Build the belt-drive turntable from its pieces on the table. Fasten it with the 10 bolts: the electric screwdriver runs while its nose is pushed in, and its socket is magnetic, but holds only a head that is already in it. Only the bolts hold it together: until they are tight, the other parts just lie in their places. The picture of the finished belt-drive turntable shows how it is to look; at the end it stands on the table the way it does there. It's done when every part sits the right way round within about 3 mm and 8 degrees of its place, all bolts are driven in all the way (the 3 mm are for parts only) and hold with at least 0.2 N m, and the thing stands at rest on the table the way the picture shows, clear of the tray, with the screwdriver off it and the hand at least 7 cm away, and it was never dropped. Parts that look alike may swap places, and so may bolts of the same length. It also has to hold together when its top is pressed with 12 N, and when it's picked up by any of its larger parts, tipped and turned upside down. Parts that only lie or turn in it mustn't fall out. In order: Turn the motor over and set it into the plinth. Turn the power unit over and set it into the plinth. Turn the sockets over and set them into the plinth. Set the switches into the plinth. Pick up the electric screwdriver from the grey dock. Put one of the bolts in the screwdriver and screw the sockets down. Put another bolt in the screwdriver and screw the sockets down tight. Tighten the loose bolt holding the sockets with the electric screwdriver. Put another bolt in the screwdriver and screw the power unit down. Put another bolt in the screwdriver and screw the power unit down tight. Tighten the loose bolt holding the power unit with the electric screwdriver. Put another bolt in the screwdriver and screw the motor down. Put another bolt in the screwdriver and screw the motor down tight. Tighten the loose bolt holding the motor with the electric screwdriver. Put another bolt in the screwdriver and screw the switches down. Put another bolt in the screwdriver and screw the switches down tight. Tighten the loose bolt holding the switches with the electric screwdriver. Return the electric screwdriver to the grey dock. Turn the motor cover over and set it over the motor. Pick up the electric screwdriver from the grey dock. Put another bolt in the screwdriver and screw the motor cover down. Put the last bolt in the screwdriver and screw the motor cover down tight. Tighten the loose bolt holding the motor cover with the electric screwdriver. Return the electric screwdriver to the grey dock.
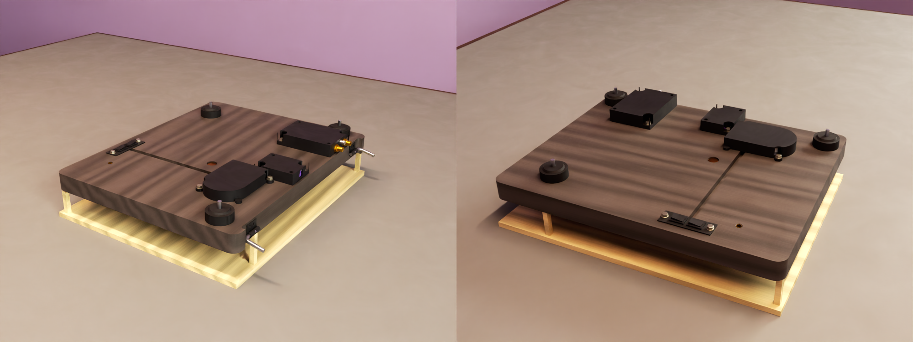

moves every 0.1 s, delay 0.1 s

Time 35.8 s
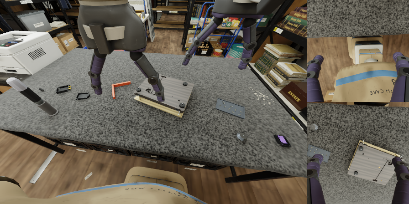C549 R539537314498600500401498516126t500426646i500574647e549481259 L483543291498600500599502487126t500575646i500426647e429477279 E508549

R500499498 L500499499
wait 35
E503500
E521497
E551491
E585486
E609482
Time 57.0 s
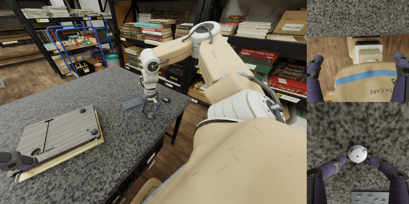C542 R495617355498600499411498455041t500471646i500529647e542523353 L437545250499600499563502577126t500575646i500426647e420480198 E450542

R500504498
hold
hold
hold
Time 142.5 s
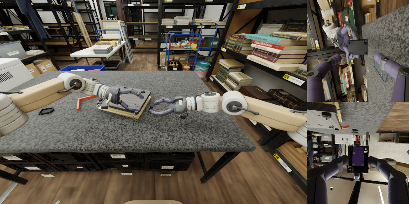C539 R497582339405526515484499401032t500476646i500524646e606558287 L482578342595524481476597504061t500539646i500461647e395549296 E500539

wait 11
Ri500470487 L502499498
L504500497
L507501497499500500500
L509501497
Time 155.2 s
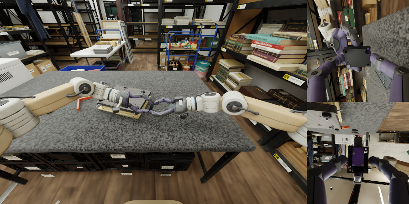C539 R497582339405526515484499401043t500470646i500529646e606558287 L493581340595524481476597503043t500530646i500470646e399554297 E500539

Rt500497500
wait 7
R503498499
R506497498
R511495496
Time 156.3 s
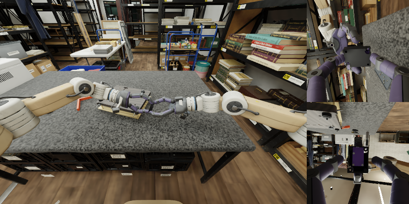C539 R497582340405526515484499401052t500465646i500534646e607558287 L493581340595524481476597503043t500530646i500470646e399554297 E500539

R516494495
R522493495
R528491494
R526491494
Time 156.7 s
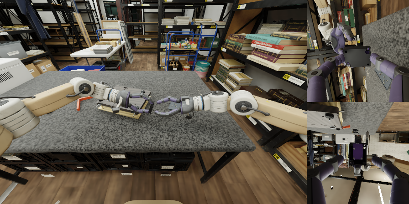C539 R504580338405526515484500401052t500465646i500534646e612557283 L493581340595524481476597503043t500530646i500470646e399554297 E500539

R520493496
R511496497
R503498498
hold
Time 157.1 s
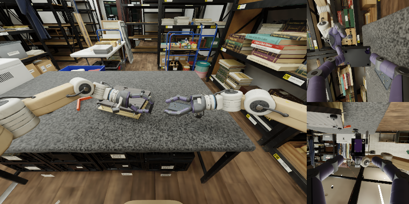C539 R513577336405526515484500401052t500465646i500534646e618555278 L493581340595524481476597503043t500530646i500470646e399554297 E500539

hold
hold
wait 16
R500498499498501501500
R501498498492502502500
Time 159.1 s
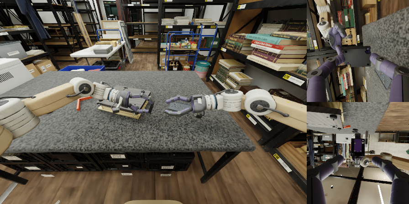C539 R513577336405526515484499401052t500465646i500534646e618555278 L493581340595524481476597503043t500530646i500470646e399554297 E500539

R503498497485504505500
R505497495477506508500
R507496494469507511500
R509495493463509513500e506508490
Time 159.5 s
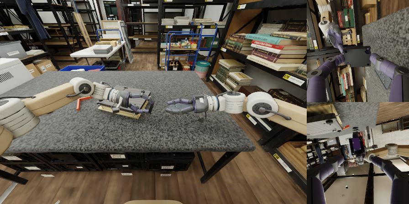C539 R515577335403521515479470407052t500465646i500534646e619557276 L493581340595524481476597503043t500530646i500470646e399554297 E500539

R510495493459510514500
R512496493458509514500
R512497494457509514500
R513497495458509514500
